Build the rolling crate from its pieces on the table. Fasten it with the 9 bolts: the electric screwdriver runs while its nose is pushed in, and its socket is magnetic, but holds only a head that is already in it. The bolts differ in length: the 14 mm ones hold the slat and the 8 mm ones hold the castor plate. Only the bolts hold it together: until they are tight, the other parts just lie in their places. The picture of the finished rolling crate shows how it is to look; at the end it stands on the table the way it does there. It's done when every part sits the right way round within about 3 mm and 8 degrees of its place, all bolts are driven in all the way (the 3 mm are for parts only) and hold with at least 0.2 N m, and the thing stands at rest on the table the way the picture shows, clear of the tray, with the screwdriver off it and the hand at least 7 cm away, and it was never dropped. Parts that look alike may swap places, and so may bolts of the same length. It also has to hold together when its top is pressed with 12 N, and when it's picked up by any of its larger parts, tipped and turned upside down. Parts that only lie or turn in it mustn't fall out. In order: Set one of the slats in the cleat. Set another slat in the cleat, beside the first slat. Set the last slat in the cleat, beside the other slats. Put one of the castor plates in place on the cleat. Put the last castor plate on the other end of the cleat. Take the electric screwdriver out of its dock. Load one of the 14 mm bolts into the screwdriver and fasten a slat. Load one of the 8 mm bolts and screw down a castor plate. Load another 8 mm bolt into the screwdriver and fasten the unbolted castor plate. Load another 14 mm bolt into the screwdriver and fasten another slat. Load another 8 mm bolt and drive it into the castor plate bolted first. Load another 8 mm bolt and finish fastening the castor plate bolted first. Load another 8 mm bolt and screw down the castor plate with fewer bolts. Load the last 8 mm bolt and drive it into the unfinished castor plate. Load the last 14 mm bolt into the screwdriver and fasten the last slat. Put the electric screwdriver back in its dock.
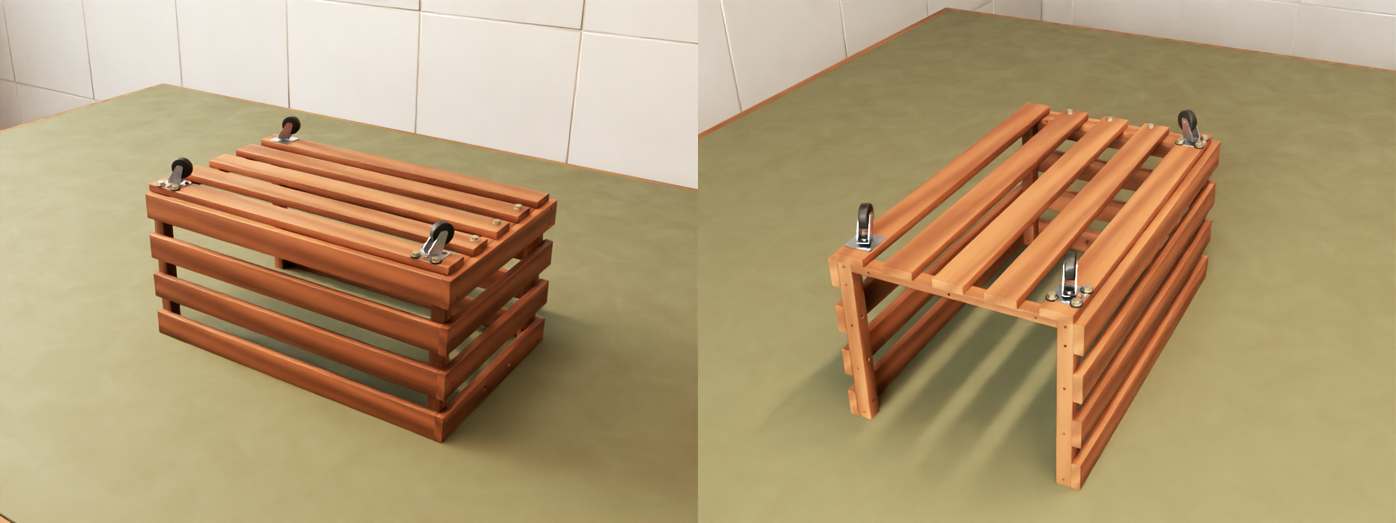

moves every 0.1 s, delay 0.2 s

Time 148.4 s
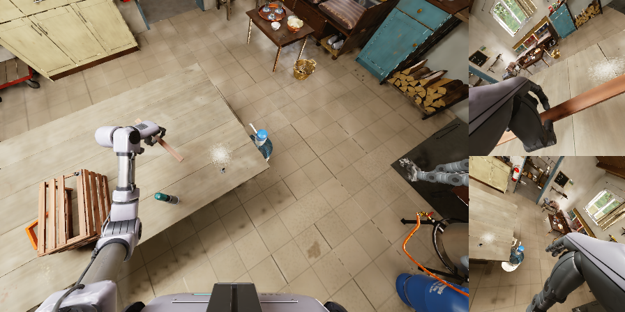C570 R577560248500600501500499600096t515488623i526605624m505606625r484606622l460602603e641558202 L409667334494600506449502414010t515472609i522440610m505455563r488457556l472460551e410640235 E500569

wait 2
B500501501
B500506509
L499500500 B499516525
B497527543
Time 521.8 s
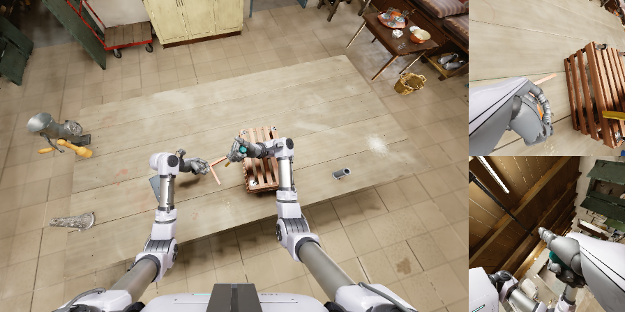C569 R499622290456465417425463555000t568594579i521532569m505529562r490528560l473539571e548646236 L470683300581537454494428431000t516460608i521449610m505456567r488459560l473462555e437651221 E500569

L532492505501515487500
L524490504501511490500
L516489503501506494500
L509489502
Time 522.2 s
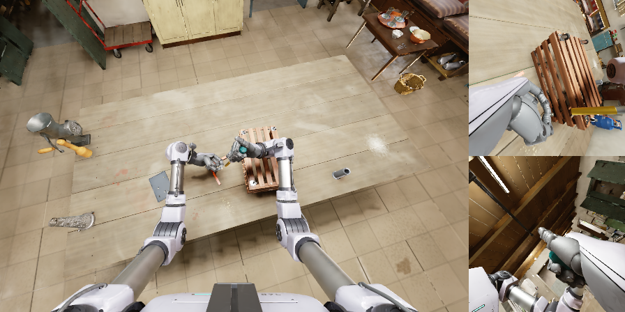C569 R499622291456465417425463555000t568594579i521532569m505529562r490528560l473539571e548646236 L485679302573520435461434435000t516460608i521449610m505456567r488459560l473462555e444648234 E500569

L505491501
L502494500
L501497500
hold
